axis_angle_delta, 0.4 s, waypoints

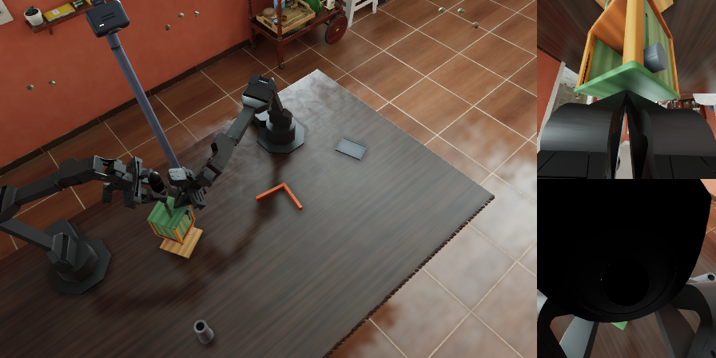R 248 -136 370, 33 57 -75, 87 -50 1, 36. L 212 -108 218, -21 -74 -64, 96 -27 -1, 0. Camera 941 -272 1317, -46 34 -82, 63 77 -3

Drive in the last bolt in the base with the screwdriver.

right position: -5.6 1.3 0.3; rotation: 0.66 -0.75 -0.10 1.0; gripper: 3.2
left position: 0.0 0.0 0.0
